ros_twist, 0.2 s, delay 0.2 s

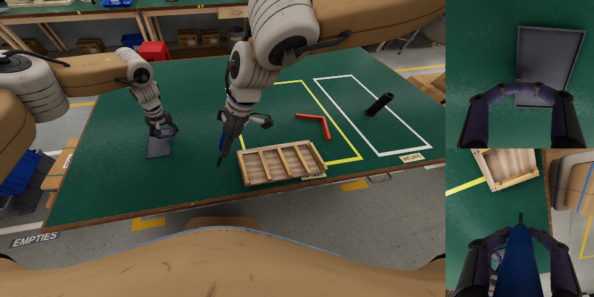R 341 -6 165, -2 19 -98, -98 17 5, 24, tips 0 -20 146, 0 21 146. L 487 239 15, 0 1 -100, -28 96 0, 0, tips 0 7 129, 0 -6 130. Base. Head 0 57. Camera 99 1 530, 54 0 -84, 0 -100 0

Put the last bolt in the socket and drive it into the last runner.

right_twist: {linear: {x: 0.000, y: 0.000, z: 0.000}, angular: {x: 0.00, y: 0.00, z: 0.00}}
right_gripper: {position: 0.009}
right_thumb: {thumb_x: 0.000, thumb_y: 0.000, thumb_z: 0.000}
right_index: {index_x: 0.000, index_y: 0.000, index_z: 0.000}
left_twist: {linear: {x: -0.095, y: -0.055, z: 0.001}, angular: {x: 0.00, y: -0.01, z: 0.67}}
left_gripper: {position: 0.000}
left_thumb: {thumb_x: 0.000, thumb_y: 0.000, thumb_z: 0.000}
left_index: {index_x: 0.000, index_y: 0.000, index_z: 0.000}
cmd_vel: {linear: {x: 0.000, y: 0.000}, angular: {z: 0.00}}
head: {pan: 0.00, tilt: 0.00}
